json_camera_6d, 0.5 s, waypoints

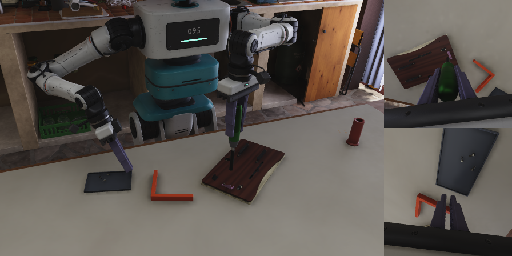R -209 126 1167, 41 85 33, -18 -28 94, 9. L 124 5 1047, -2 85 52, -71 35 -61, 32. Base. Camera 774, 2 -85 -52
{"right": {"position": [-0.209, 0.126, 1.167], "rotation": [-0.894, 0.446, -0.033, -0.177, -0.285, 0.942], "gripper": 0.009}, "left": {"position": [0.124, 0.005, 1.047], "rotation": [0.705, 0.382, -0.598, -0.709, 0.354, -0.610], "gripper": 0.032}, "base": [0.000, 0.000, 0.000]}

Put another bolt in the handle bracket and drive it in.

{"right": {"position": [-0.284, 0.133, 1.169], "rotation": [-0.795, 0.050, 0.605, 0.539, -0.399, 0.741], "gripper": 0.010}, "left": {"position": [0.124, 0.004, 1.047], "rotation": [0.705, 0.381, -0.598, -0.709, 0.354, -0.610], "gripper": 0.000}, "base": [0.000, 0.000, 0.000]}
